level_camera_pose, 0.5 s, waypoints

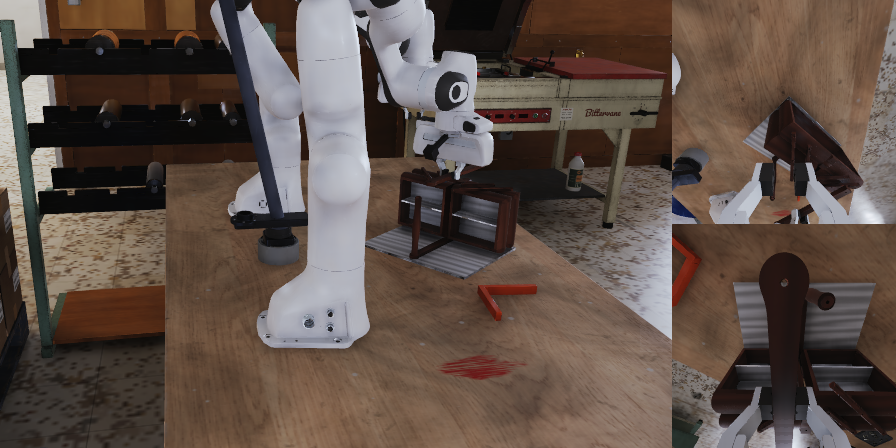R 287 457 1630, 1 100 -1, -77 1 64, 17. L 225 374 1913, 2 100 -2, 100 -2 7, 17. Camera 674, 1 34 94, 100 -3 0
R572614658501600499423501564017 L556594728502600498600498507017

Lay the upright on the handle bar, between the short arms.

R571622664501600500424501565000
